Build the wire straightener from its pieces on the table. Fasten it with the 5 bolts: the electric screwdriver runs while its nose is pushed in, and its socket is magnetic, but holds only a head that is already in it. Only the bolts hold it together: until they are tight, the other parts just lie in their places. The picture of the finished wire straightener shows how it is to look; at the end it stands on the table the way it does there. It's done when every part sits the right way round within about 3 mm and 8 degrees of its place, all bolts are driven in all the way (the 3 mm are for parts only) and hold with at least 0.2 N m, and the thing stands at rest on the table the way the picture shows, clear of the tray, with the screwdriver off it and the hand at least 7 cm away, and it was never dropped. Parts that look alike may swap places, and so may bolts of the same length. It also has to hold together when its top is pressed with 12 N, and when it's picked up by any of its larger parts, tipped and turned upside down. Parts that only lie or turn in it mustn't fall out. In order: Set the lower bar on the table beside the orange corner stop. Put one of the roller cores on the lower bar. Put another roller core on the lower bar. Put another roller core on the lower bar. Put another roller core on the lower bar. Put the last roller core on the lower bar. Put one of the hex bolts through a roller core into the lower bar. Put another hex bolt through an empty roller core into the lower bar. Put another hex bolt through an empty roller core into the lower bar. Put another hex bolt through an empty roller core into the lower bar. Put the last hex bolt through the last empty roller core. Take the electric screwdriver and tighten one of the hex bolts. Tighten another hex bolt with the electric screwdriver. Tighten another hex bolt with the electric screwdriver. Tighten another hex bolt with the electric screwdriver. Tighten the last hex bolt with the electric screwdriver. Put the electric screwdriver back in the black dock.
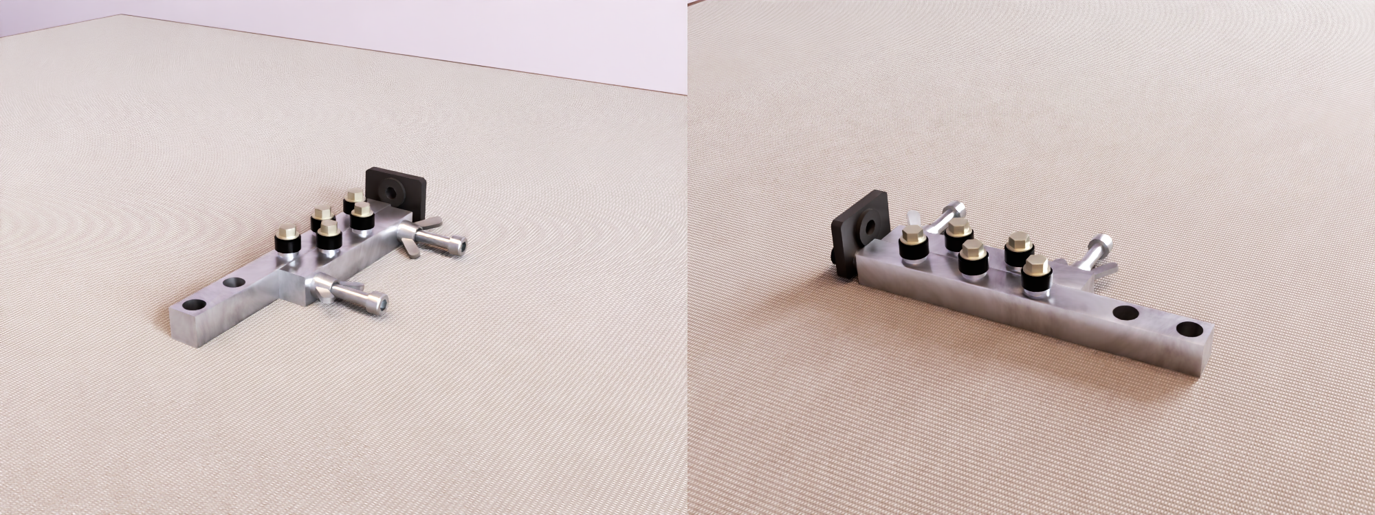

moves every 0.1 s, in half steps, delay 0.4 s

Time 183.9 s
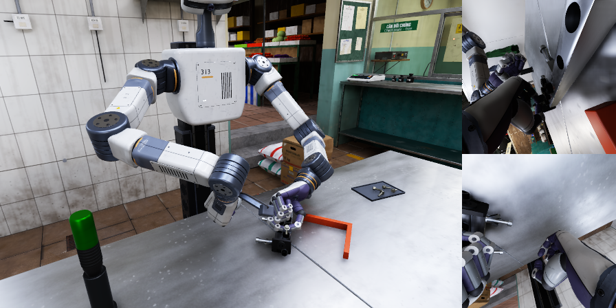C520 R501600416529537588444581484001t518535606i519559608m507543574r490540566l479539560e427545412 L534607397495549413600500494000t518461606i519445607m506455563r490457556l478458551e576577515

L501500497496500500500
L500502500493500499500
L501502502491500500500
L499502503489500501500
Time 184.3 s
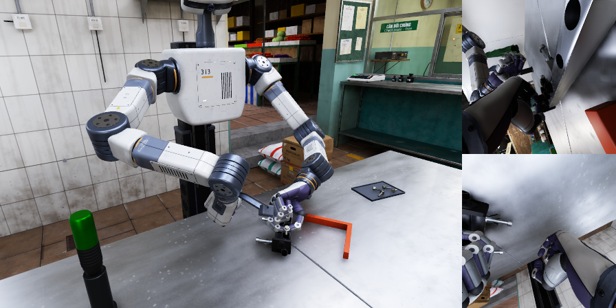C520 R501600416529537588444581484001t518535606i519559608m507543574r490540566l479539560e427545412 L534607396495549413600500494000t518461606i519445607m506455563r490457556l478458551e576578514

L499502503489500501500
L500502504491500500500
L500502504
L502500504497500499500
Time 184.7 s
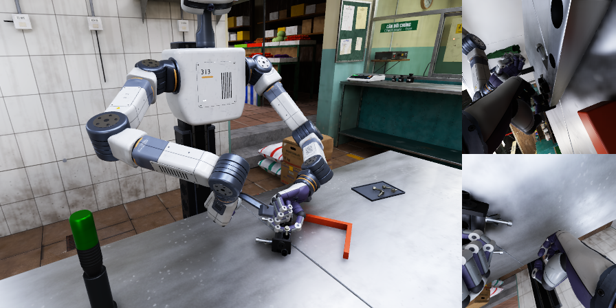C520 R501600416530537588444581484001t518535606i519559608m507543574r490540566l479539560e427545412 L534607396495543410600500494000t518461606i519445607m506455563r490457556l478458551e574580516

hold
hold
hold
hold
